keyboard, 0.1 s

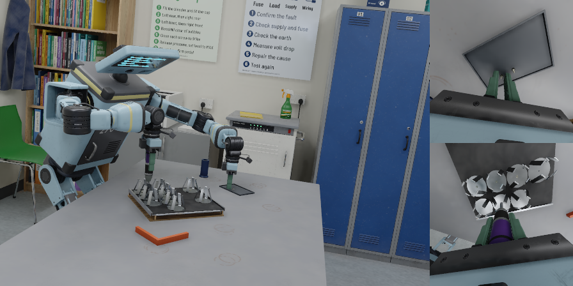R -210 487 1821, 2 100 1, 45 0 -90, 33. L 136 634 2158, 0 100 0, 2 0 -100, 13. Base. Camera 649, 2 20 98, 99 -11 0

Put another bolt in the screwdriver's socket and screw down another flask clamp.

R> d1 x33
